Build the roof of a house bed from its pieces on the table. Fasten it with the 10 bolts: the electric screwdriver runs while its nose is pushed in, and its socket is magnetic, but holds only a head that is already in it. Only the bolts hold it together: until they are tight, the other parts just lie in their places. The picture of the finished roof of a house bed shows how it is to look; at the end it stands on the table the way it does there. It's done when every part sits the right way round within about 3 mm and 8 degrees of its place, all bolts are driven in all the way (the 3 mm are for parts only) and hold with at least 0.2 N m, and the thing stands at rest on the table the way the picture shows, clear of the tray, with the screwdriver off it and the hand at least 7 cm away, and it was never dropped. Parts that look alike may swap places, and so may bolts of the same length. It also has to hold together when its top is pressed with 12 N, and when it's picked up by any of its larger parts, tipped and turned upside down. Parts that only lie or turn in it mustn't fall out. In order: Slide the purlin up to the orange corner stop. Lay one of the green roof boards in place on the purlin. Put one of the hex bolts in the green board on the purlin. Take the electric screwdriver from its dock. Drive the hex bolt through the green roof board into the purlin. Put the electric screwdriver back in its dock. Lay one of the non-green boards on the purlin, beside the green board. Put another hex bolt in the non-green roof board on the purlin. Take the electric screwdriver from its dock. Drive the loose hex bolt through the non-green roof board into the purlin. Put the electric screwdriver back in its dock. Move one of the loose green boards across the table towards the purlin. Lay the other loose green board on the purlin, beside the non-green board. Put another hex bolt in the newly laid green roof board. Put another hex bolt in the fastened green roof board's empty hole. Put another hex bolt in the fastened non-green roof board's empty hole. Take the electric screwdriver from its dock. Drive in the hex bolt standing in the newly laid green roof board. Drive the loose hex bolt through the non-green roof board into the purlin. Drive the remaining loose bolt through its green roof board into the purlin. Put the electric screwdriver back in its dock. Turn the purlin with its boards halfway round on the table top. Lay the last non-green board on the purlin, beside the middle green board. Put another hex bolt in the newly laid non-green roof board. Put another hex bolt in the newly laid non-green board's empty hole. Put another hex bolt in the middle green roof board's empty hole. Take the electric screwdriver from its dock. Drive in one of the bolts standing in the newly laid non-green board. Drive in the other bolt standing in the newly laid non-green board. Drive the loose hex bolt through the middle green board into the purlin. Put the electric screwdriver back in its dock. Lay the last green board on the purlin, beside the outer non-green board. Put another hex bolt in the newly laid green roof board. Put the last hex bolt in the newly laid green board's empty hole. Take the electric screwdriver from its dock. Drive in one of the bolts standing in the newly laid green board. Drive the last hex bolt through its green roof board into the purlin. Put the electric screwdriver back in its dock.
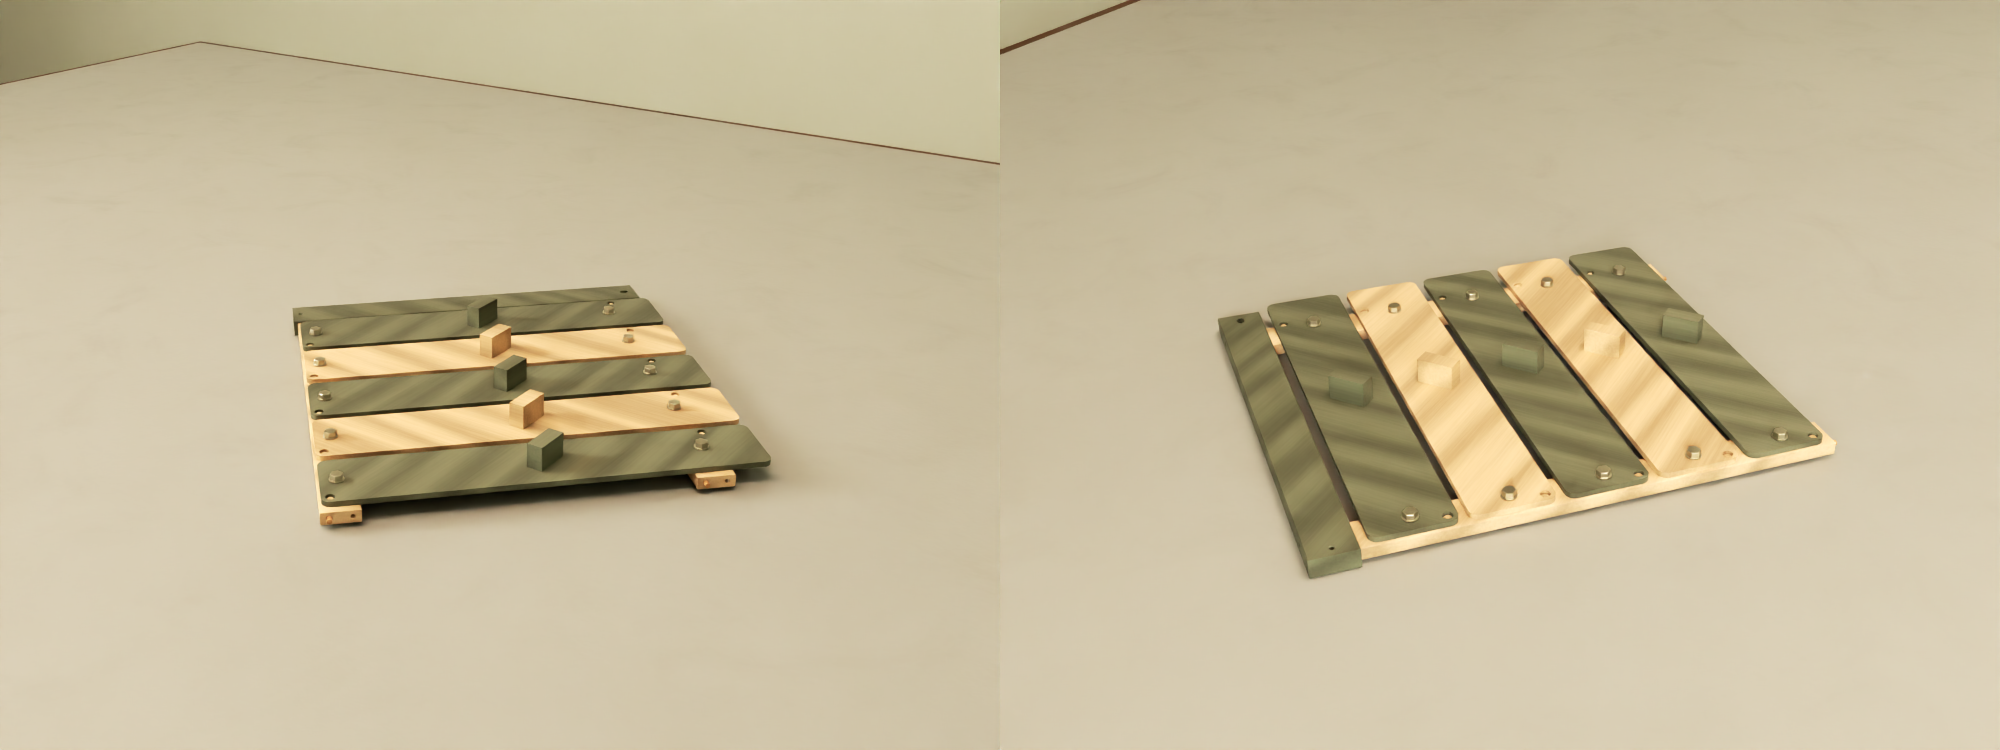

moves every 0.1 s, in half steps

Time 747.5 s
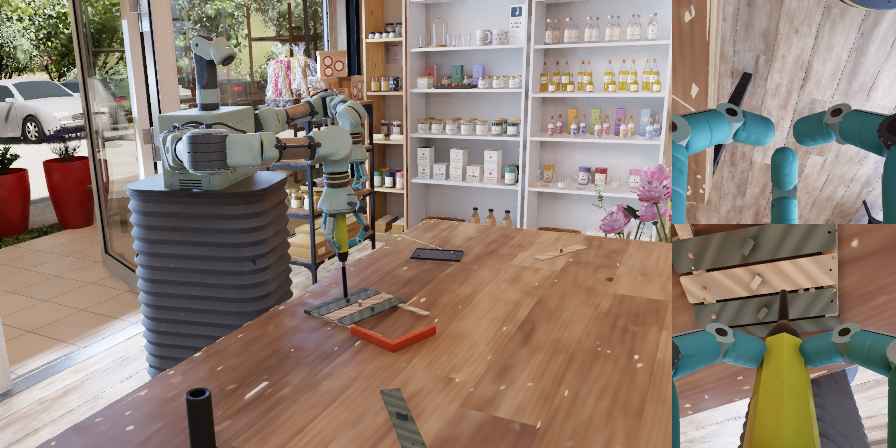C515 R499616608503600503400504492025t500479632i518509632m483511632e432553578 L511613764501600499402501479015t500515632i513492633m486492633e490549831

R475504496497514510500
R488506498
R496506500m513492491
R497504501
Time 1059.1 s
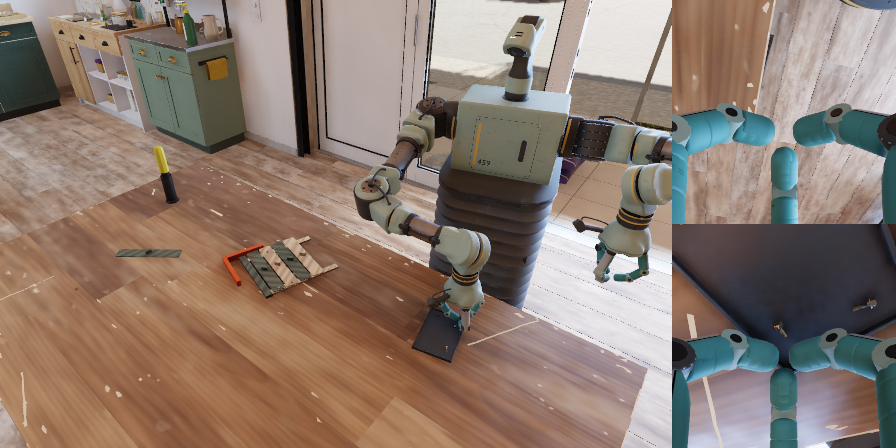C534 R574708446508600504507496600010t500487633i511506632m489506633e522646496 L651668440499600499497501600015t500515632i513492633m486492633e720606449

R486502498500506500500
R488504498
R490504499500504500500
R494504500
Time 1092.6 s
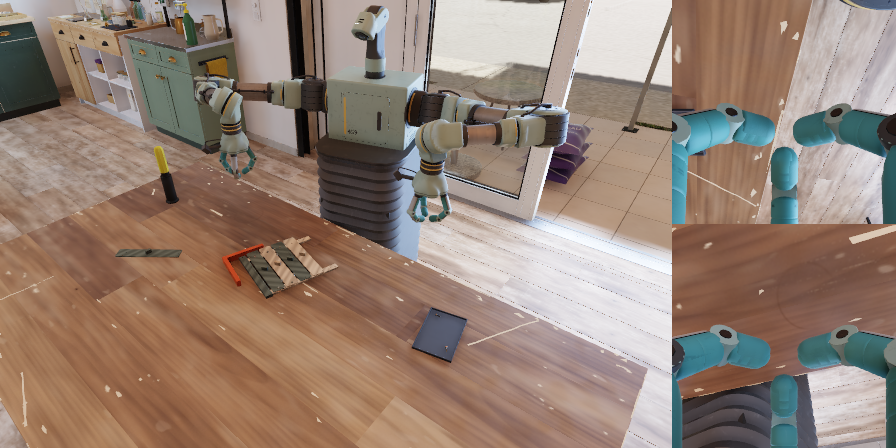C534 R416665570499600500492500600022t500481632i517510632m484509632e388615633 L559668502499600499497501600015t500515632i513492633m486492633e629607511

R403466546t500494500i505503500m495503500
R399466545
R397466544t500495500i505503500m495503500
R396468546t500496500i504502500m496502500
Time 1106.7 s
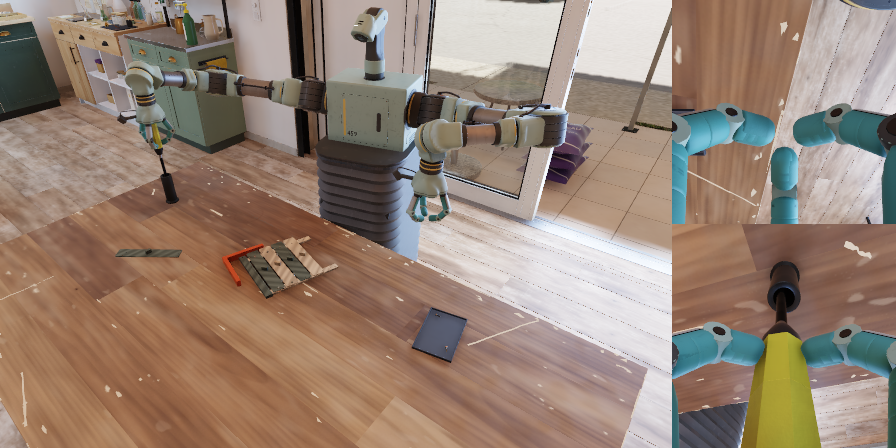C534 R341656608500600498491502600025t500478633i517511633m484510632e391616656 L559668502499600499497501600015t500515632i513492633m486492633e629607512

R514434490500502500500
R530450478500504500500
R548470463500506500500
R565486450500508500500
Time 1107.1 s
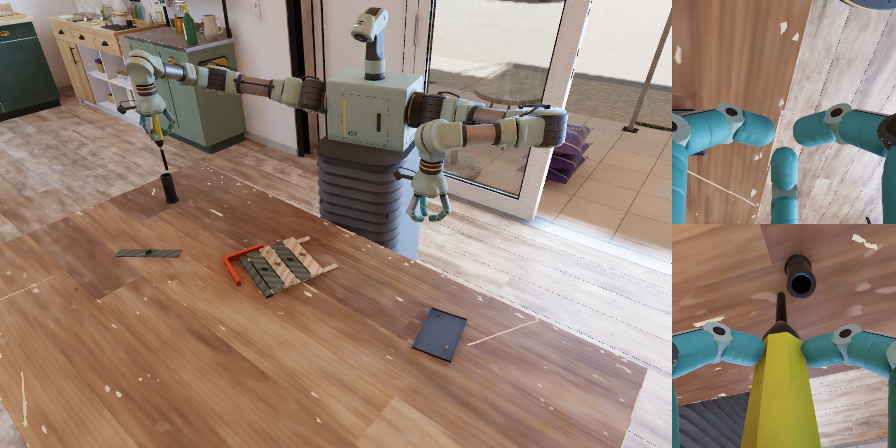C534 R347647603500600498494502600025t500478633i517511633m484510632e391613654 L559668502499600499497501600015t500515632i513492633m486492633e629607512

R581502438500510500500
R589510433500512500500
R593514429500512500500
R591516429500512500500m509493492
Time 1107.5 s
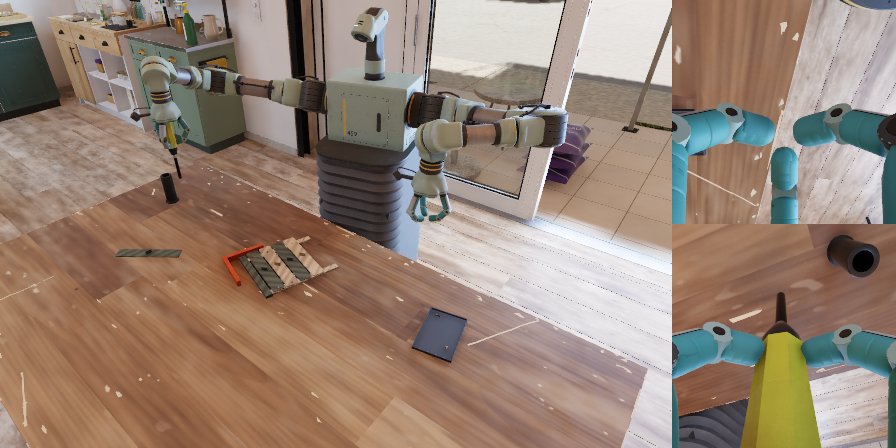C534 R363649590499600499502501600025t500478633i517511633m484510632e390614652 L559668502499600499497501600015t500515632i513492633m486492633e629607511

R592516431501512498500
R593514434499512497500
R594512432499512497500
R592512431498512499500e493494445
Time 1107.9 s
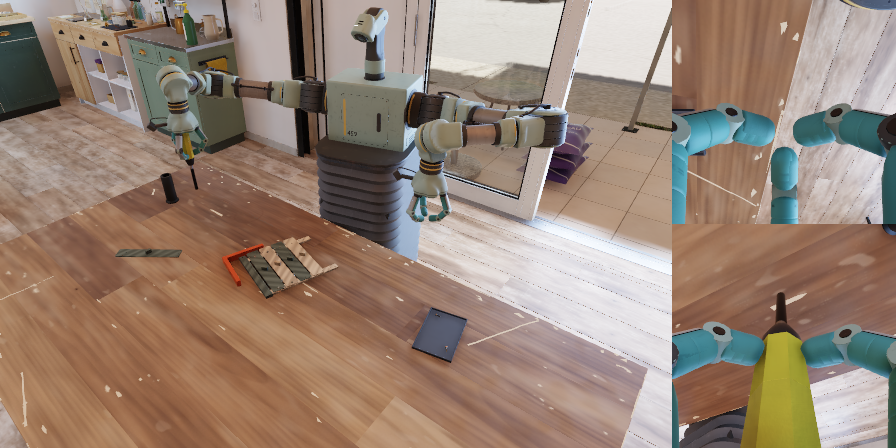C534 R380653577500600499509501600025t500478633i517511633m484510632e389615646 L559668502499600499497501600015t500515632i513492633m486492633e629607511

R591512429500512500500
R588510430500512500500
R589510433500512500500
R589508433498514499500
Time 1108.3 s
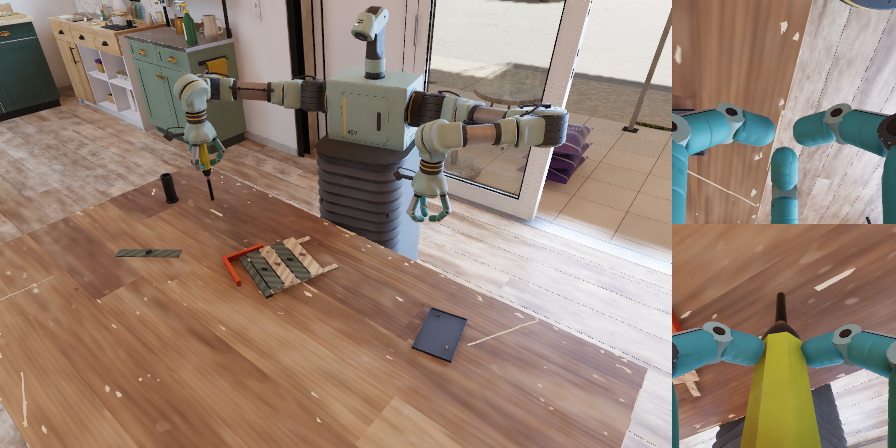C534 R394656565499600499516501599025t500478633i517510633m484510632e388614633 L559668502499600499497501600015t500515632i513492633m486492633e629607511

R591510433498512499500
R589514433499512497500
R588514430500512500500
R588512430500512500500
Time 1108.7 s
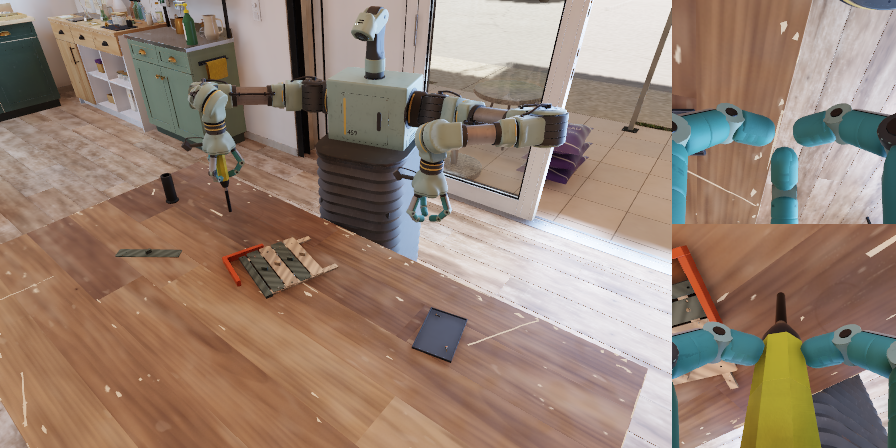C534 R413659550499600499525501597025t500478633i517510632m484510632e389616617 L559668502499600499497501600015t500515632i513492633m486492633e629607511

R588512430500512500500
R588512432498512499500
R588512432498512499500
R588510432498512499500
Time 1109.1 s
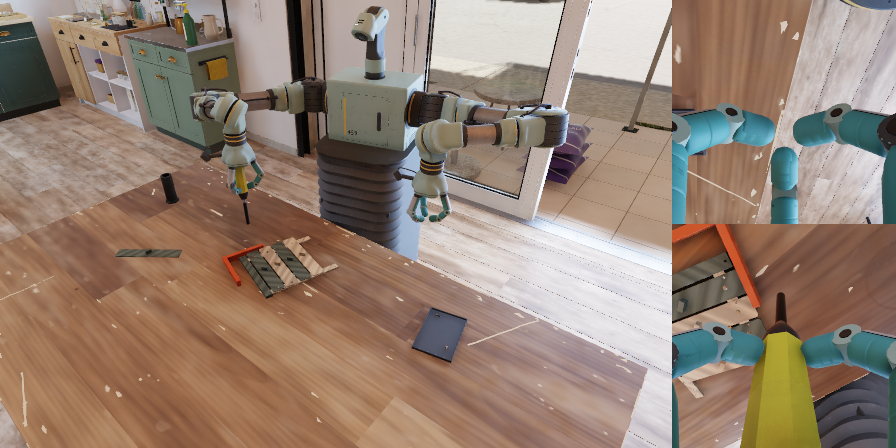C534 R430662536499600499533501594025t500478633i517510632m484510632e394618598 L559668502499600499497501600015t500515632i513492633m486492633e629607511

R588512430500512500500
R588516432500512500500
R582518436500510500500
R571522445498510499500
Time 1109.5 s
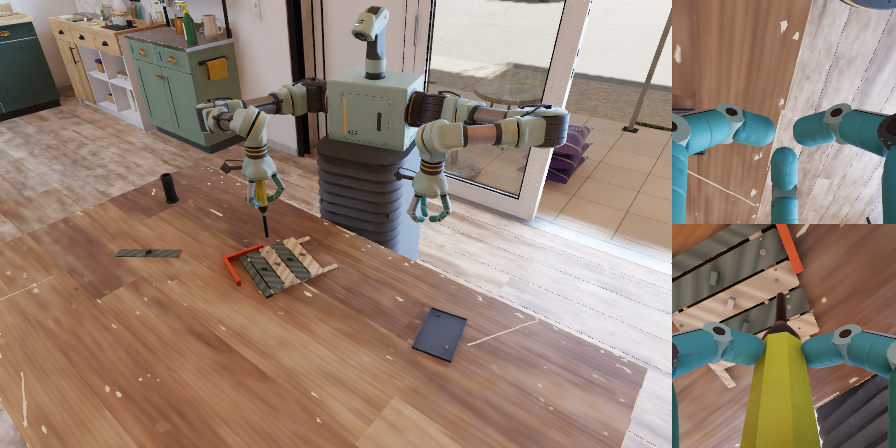C534 R446666523499600500540500592025t500478633i517510632m484510632e404621580 L559668502499600499497501600015t500515632i513492633m486492633e629607511

R553526461498508499500i491492492
R535530476
R518526491
R506522500m508493492
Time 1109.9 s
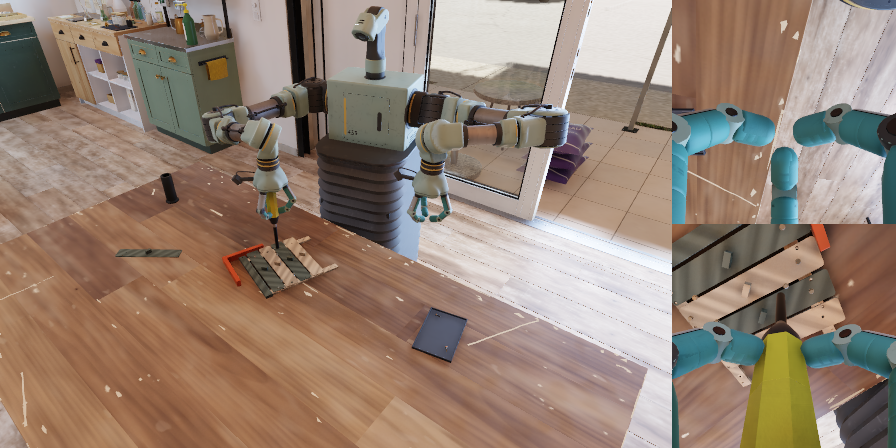C534 R452672519499600500542501591025t500478633i517510632m484510632e410625573 L559668502499600499497501600015t500515632i513492633m486492633e629607512

R501512504
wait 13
Rm508492492
Rt500509495
hold
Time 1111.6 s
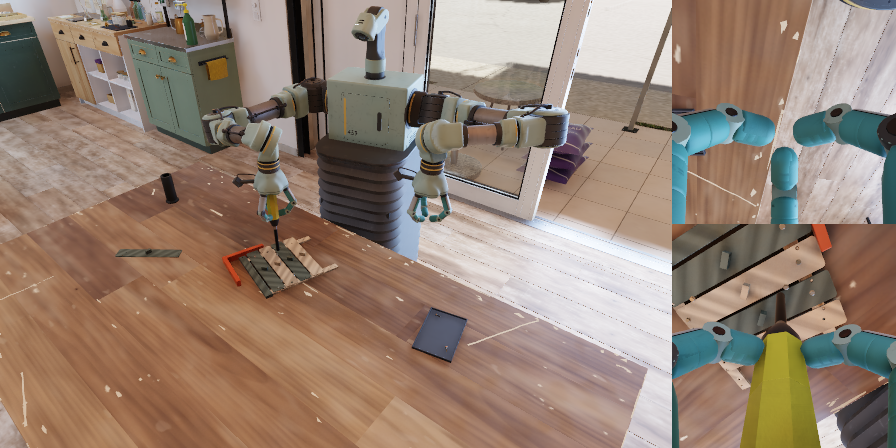C534 R452673519499600499542501591025t500478633i517510632m484509632e410626573 L559668502499600499497501600015t500515632i513492633m486492633e629607512

hold
hold
hold
hold
hold
Ri491491492
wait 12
Rt500509494
Ri492491492
hold
hold
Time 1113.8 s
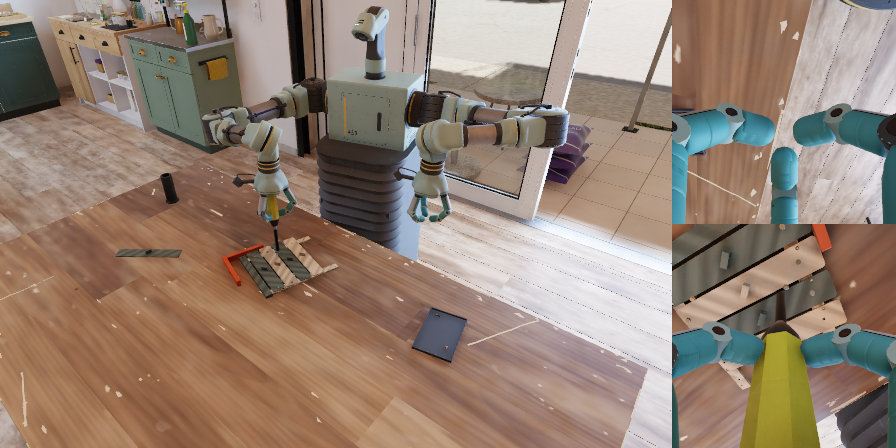C534 R452673519499600499542501591025t500477633i517510632m484509631e410626573 L559668502499600499497501600015t500515632i513492633m486492633e629607512

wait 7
Ri491492492
hold
hold
R499498504
R497502503502502501500
R494508504
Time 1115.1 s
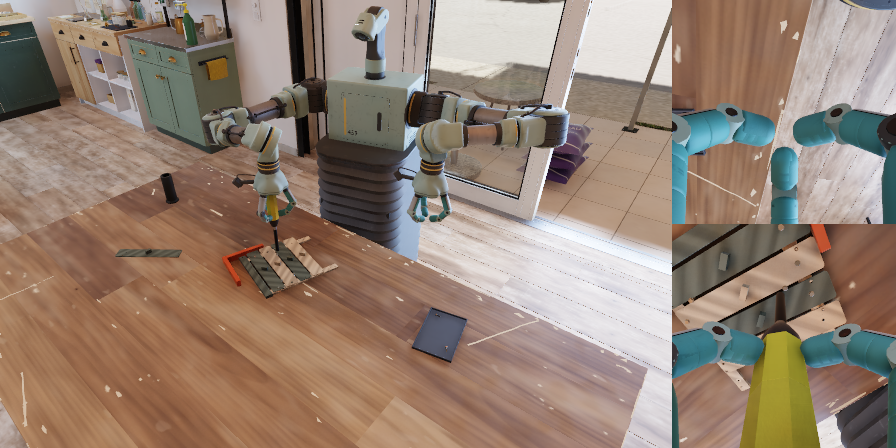C534 R452674519499600500543501590025t500477633i517510632m484509631e409626573 L559668502499600499497501600015t500515632i513492633m486492633e629607512

R494510504
R494510504502500501500
R496506505
R496506505
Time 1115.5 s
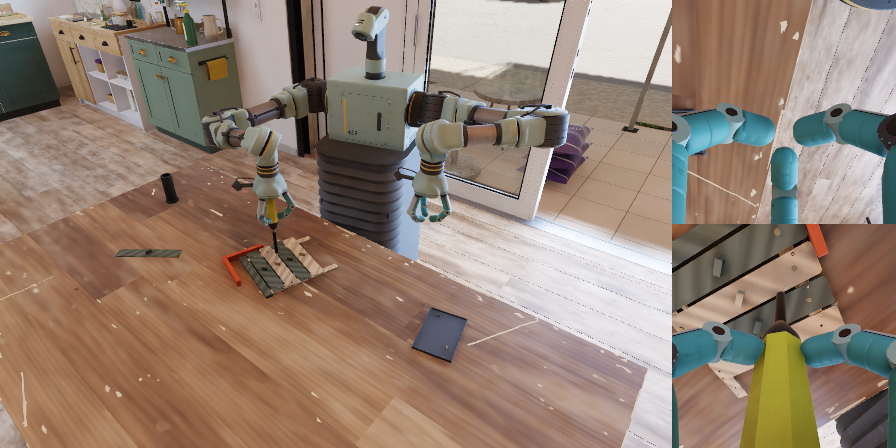C534 R451676519498600501543500590025t500477633i517510632m484509631e409628573 L559668502499600499497501600015t500515632i513492633m486492633e629607512

R499506504
R499506504
R499502502
R499500502
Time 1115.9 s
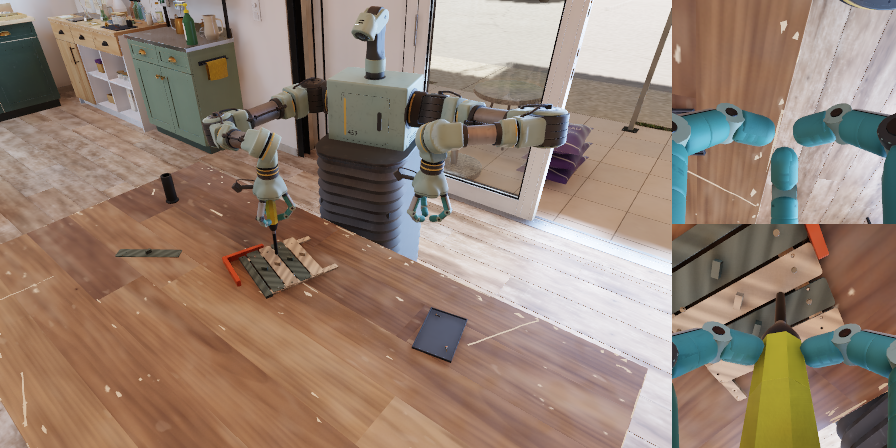C534 R451678519498600501543500590025t500477633i517510632m484509631e409629574 L559668502499600499497501600015t500515632i513492633m486492633e629607512

R499500502
hold
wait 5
R499502504m507492493
R499504504
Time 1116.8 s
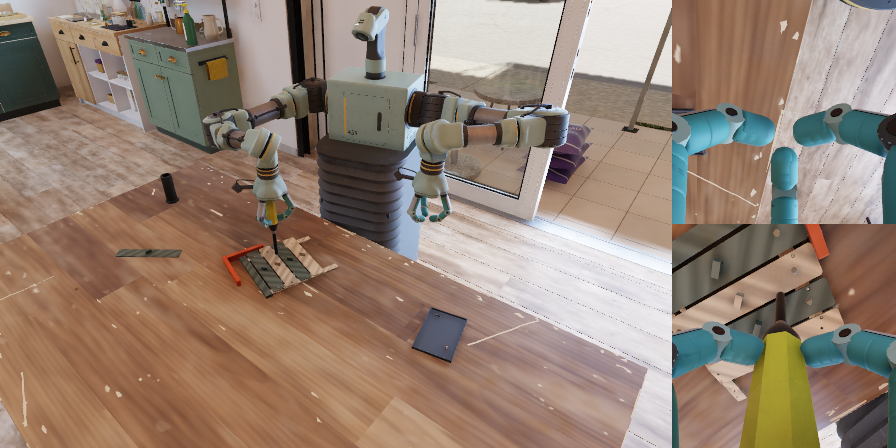C534 R451678519498600501543500590025t500477633i517510632m484509631e409629573 L559668502499600499497501600015t500515632i513492633m486492633e629607511

R499506504501500498500
hold
R499506504
hold
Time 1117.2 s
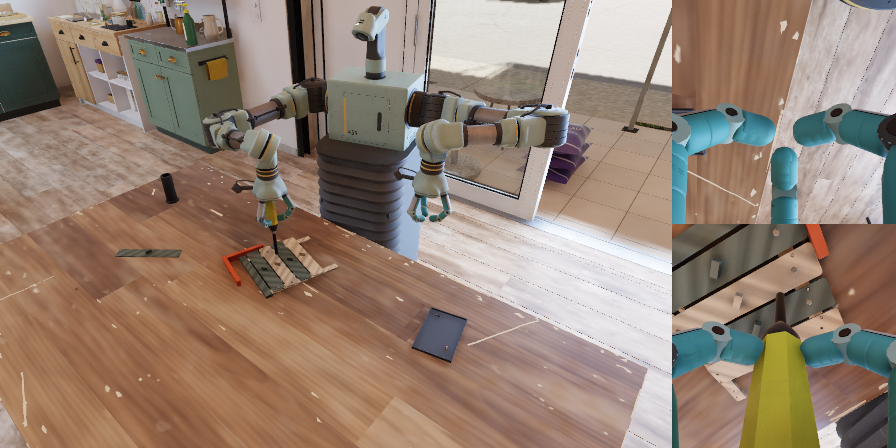C534 R451678519499600502543499590025t500477633i517510632m484509631e409629574 L559668502499600499497501600015t500515632i513492633m486492633e629607511

hold
R499506504
hold
hold
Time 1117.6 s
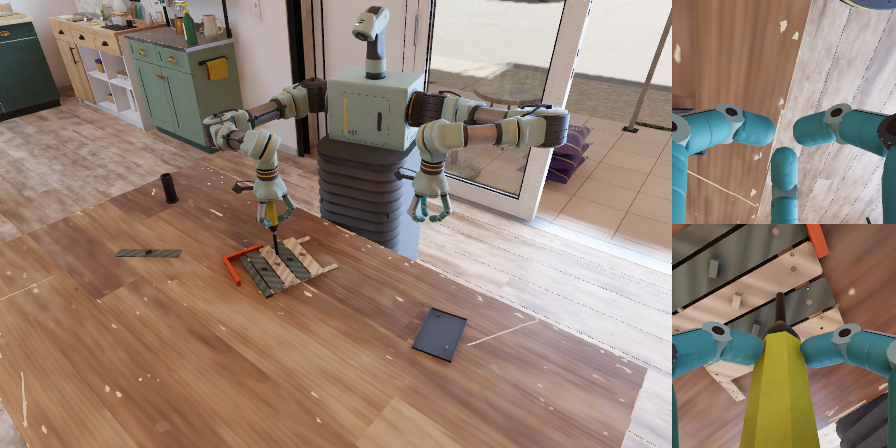C534 R451679520499600502543499590025t500477633i517510632m484509631e409629574 L559668502499600499497501600015t500515632i513492633m486492633e629607511

R499504502
R497506501
R499506502
hold
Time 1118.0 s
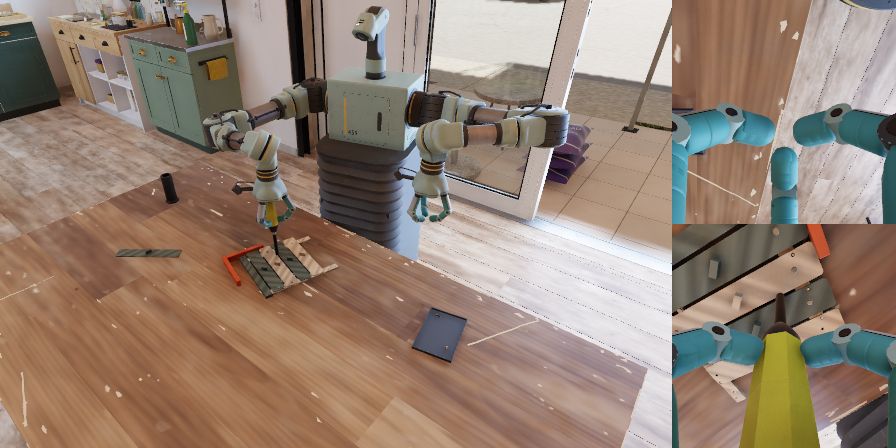C534 R451679519499600502543499590025t500477633i517510632m484509631e409630574 L559668502499600499497501600015t500515632i513492633m486492633e629607511

hold
R499506504
hold
R498506506
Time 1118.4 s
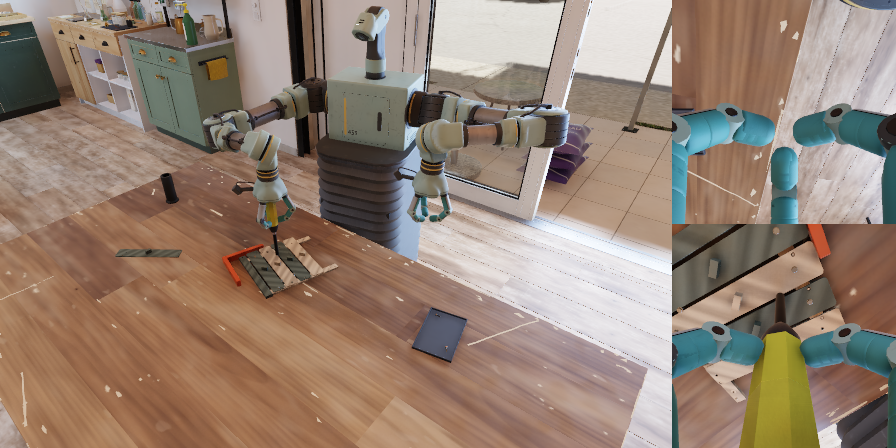C534 R451679519499600501543499590025t500477633i517510632m484509631e409630574 L559668502499600499497501600015t500515632i513492633m486492633e629607511

hold
R499506504t500510494
hold
hold
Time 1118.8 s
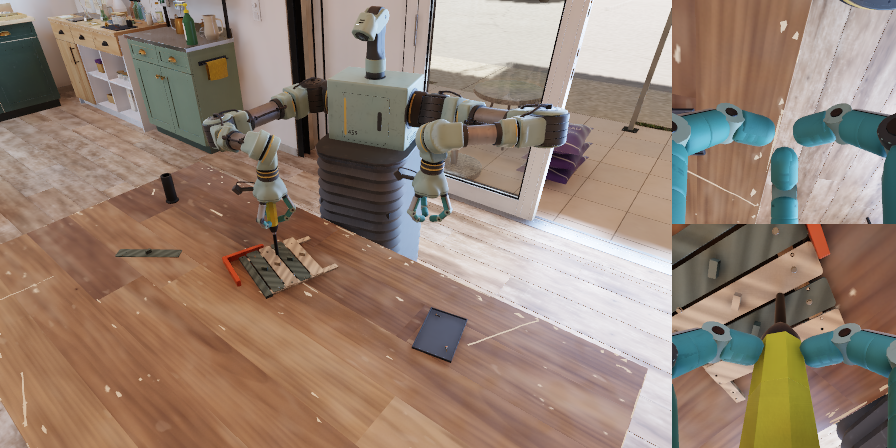C534 R451679520499600501543499590025t500477633i517510632m484509631e409630574 L559668502499600499497501600015t500515632i513492633m486492633e629607511

hold
hold
hold
Re496458501
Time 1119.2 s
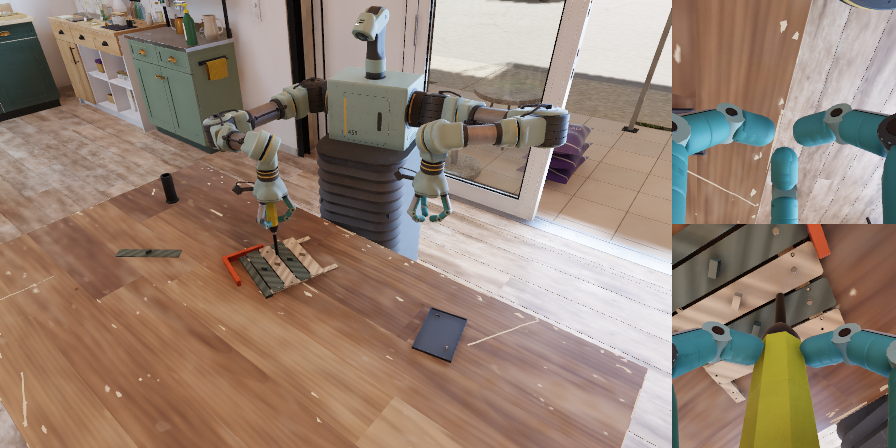C534 R451679520499600501543499590025t500477633i518510632m484509631e409630574 L559668502499600499497501600015t500515632i513492633m486492633e629607511

hold
R497500503500500500500
R497494503
R497488503
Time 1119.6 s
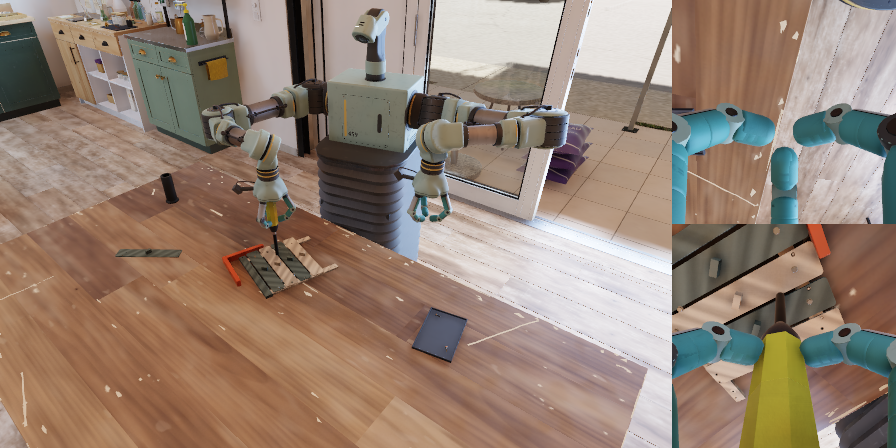C534 R451679519499600501542499591025t500477633i517510632m484509631e409623574 L559668502499600499497501600015t500515632i513492633m486492633e629608512

R497484503
R499480502
R499474502m507492493
R501476504
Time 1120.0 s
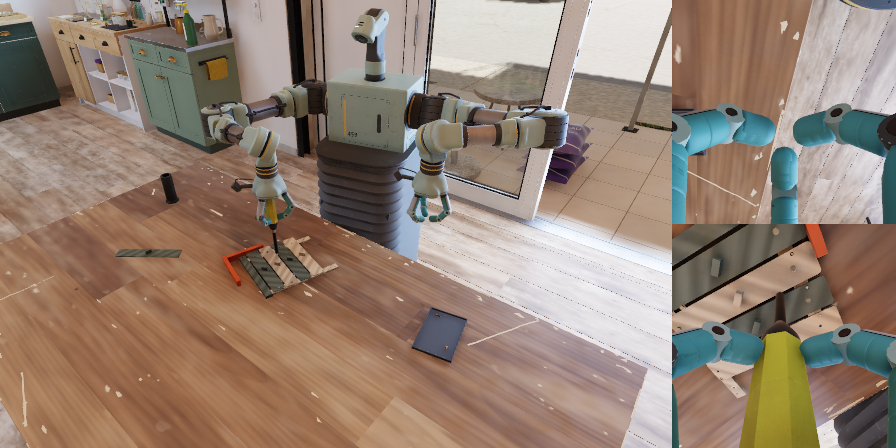C534 R451676519499600502542499591025t500477633i517510632m484509631e409622574 L559668502499600499497500600015t500515632i513492633m486492633e629608512

R502482507
R511486518
R521486532
R531486546i492493492
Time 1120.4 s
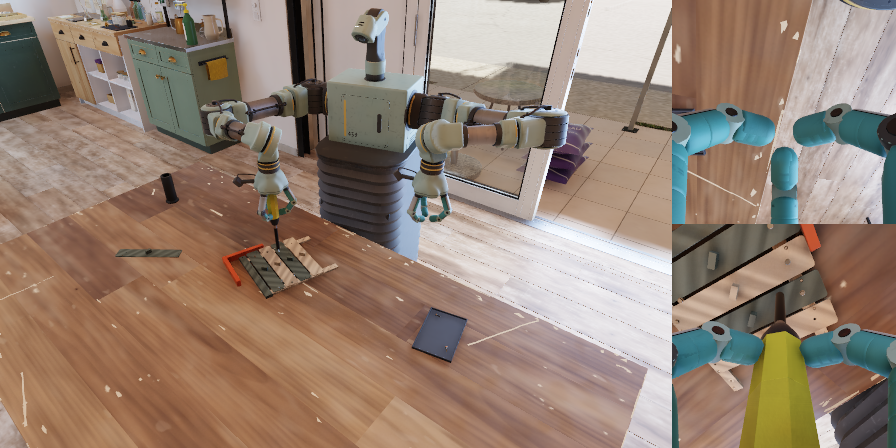C534 R453674522499600502542499591025t500477633i517510632m484509631e408620575 L559668502499600499497501600015t500515632i513492633m486492633e629608512

R538490557
R536496556
R531498548
R521498532
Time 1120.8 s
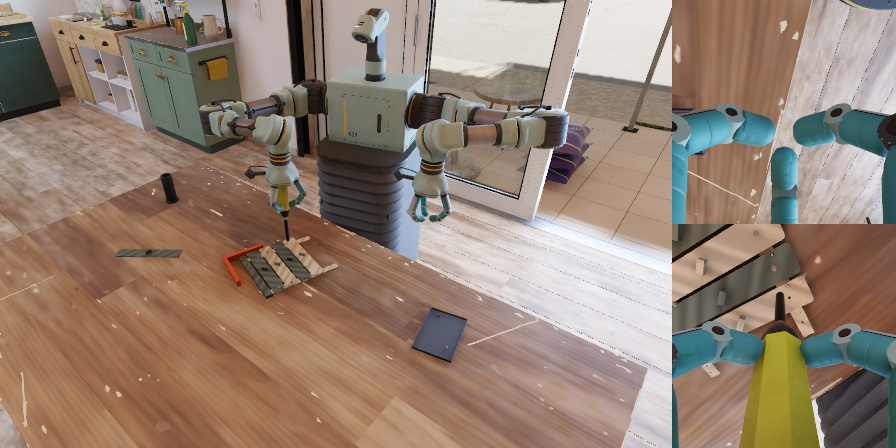C534 R459673532499600501542499591025t500477633i517510632m484509631e407621576 L559668502499600499497501600015t500515632i513492633m486492633e629608512

R511496518500500500500
hold
hold
hold
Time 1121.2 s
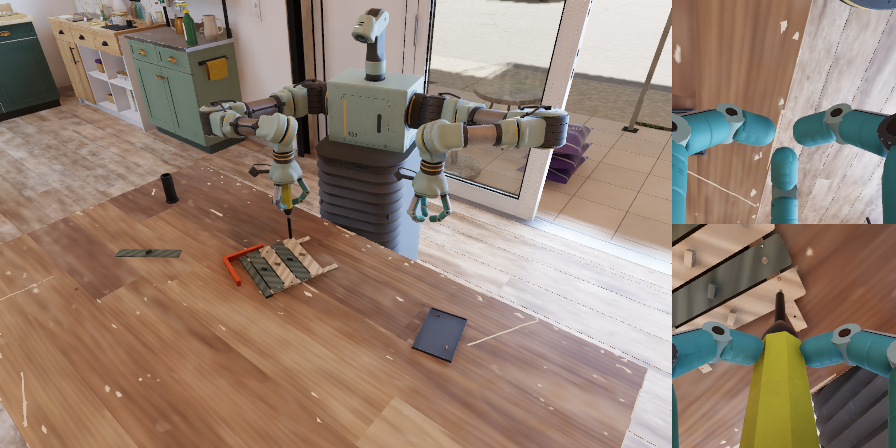C534 R461673534499600501542499591025t500477633i517510632m484509631e407621576 L559668502499600499497500600015t500515632i513492633m486492633e629608512

hold
hold
hold
hold
hold
Ri492493493m507491493
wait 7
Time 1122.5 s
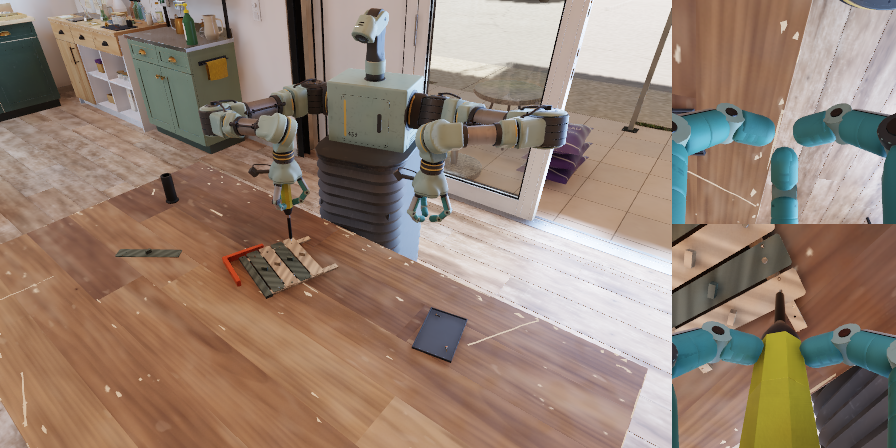C534 R461673534499600501542499591025t500477633i517510632m484509631e407621576 L559668502499600499497501600015t500515632i513492633m486492633e629608512

hold
hold
hold
hold
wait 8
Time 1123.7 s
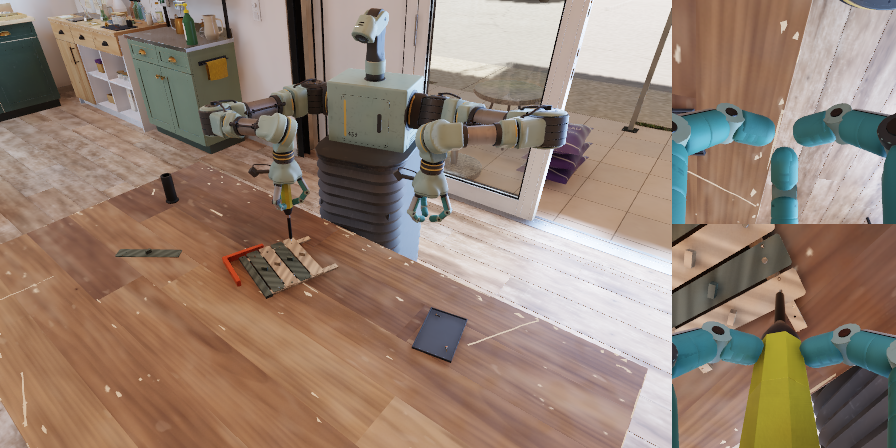C534 R461673534499600501542499591025t500477633i517510632m484509631e407621576 L559668502499600499497501600015t500515632i513492633m486492633e629608512

hold
hold
hold
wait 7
R499502504
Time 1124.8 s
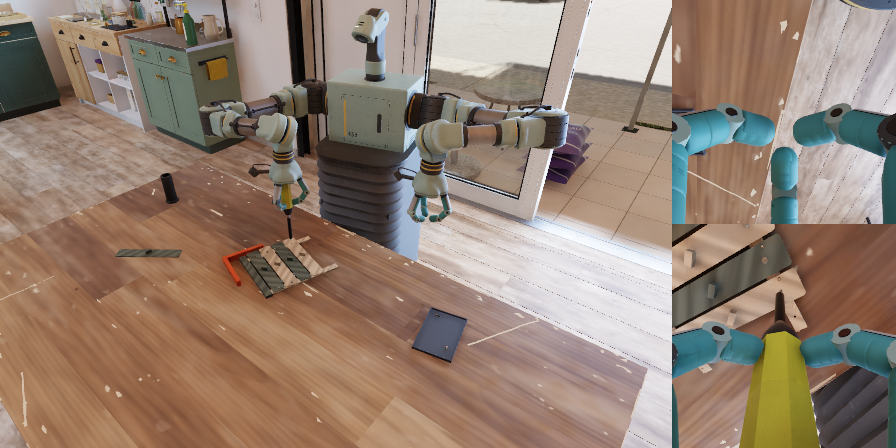C534 R461673534499600501542499591025t500477633i517510632m484509631e407621576 L559668502499600499497501600015t500515632i513492633m486492633e629608512

R499506504
R499510504
R499508504
R499506504t500511493
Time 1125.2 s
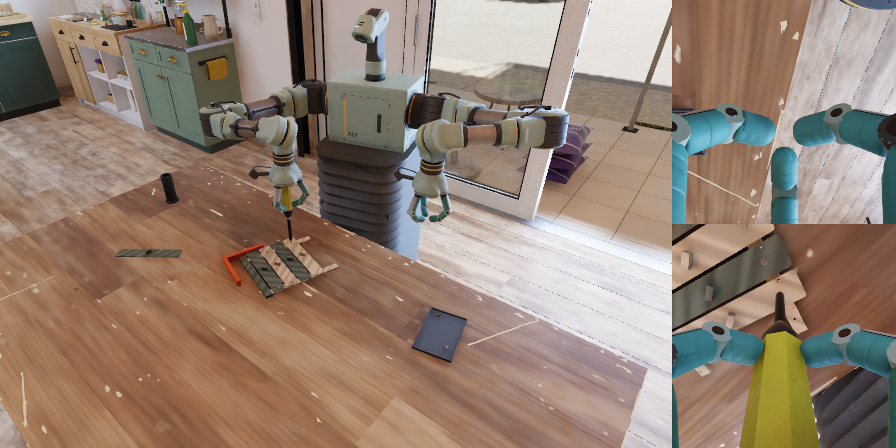C534 R461675534499600501542499591025t500477633i517510632m484509631e407623576 L559668502499600499497501600015t500515632i513492633m486492633e629608512

R499504504
R499502502
hold
hold
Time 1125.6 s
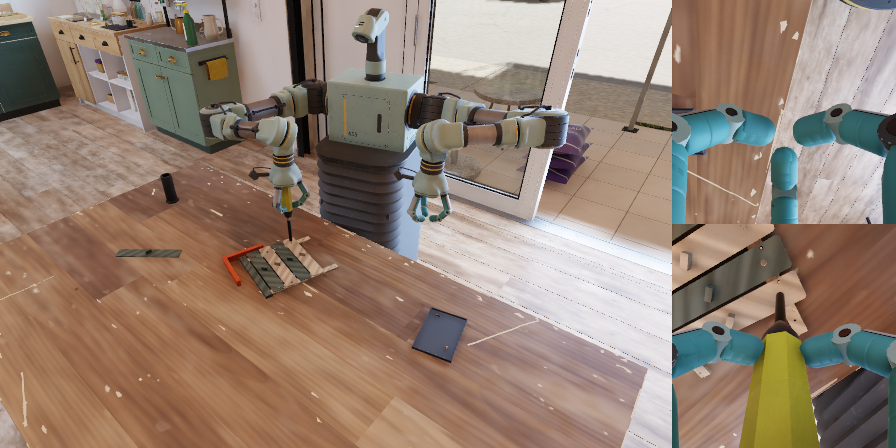C534 R460676534499600501542499591025t500477633i517510632m484509631e407623576 L559668502499600499497501600015t500515632i513492633m486492633e629608512

R502500501
R501500503
R503498505
R500498506
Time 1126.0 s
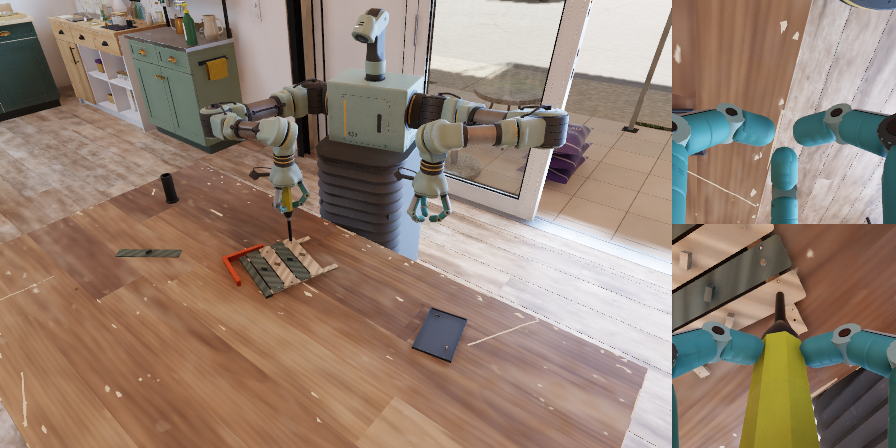C534 R461676534499600501542499591025t500477633i517510632m484509631e407623576 L559668502499600499497501600015t500515632i513492633m486492633e629608512

hold
R497500503500500500500
R497498503
R497498501
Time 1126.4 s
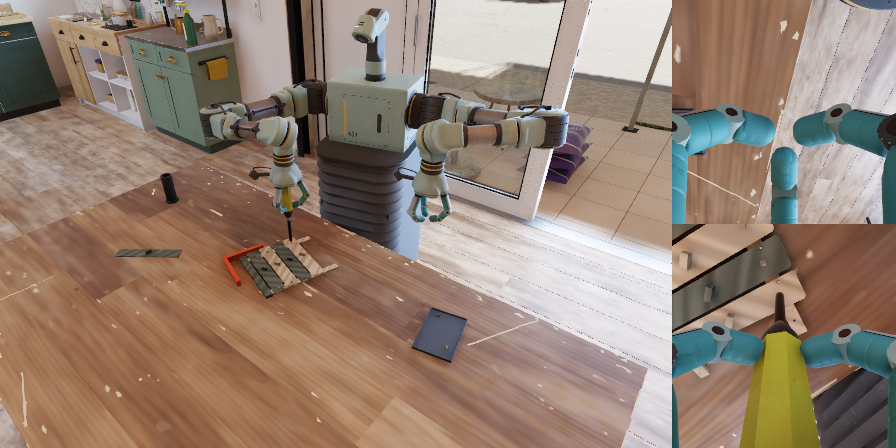C534 R460676534499600501542500591025t500477633i517510632m484509631e407623576 L559668502499600499497501600015t500515632i513492633m486492633e629608512

R498498499
R501498498
R502500501
R503498503
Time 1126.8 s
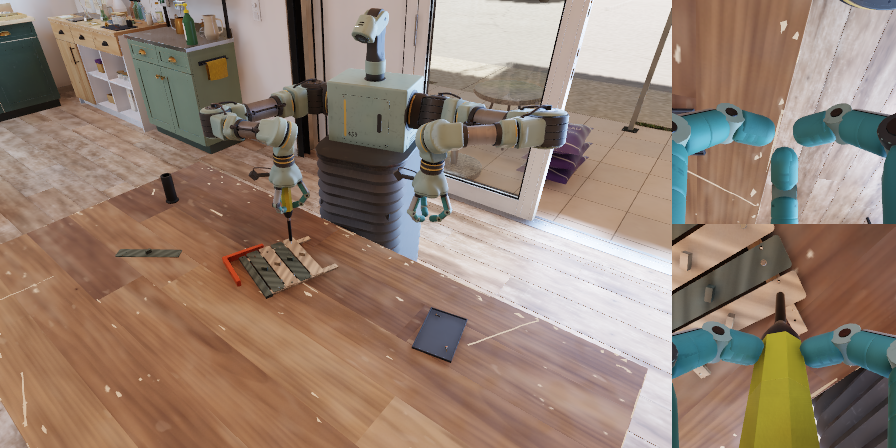C534 R461676534499600502542499591025t500477633i517510632m484509631e407623576 L559668502499600499497501600015t500515632i513492633m486492633e629608512

R503498505
R502498507
R498498508i493493494
R496500505
